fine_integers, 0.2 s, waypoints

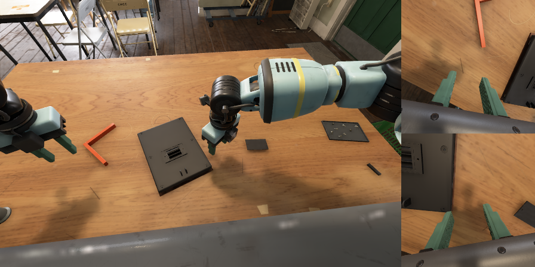R 465 -95 87, 0 0 -100, 65 -76 0, 50. L 427 320 183, 0 0 -100, 36 -93 0, 40. Base. Head -6 54. Camera 180 -8 558, 58 -6 -81, -10 -99 0
46511,-9495,8744,-29453,-10877,-20,5007,42723,31974,18254,30854,5800,-17,4043,0,0,0,-1049,9442

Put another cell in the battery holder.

44726,-19012,8756,-28179,-13856,97,5007,42716,31994,18366,30787,5822,-16,4043,24,25,0,-991,9442
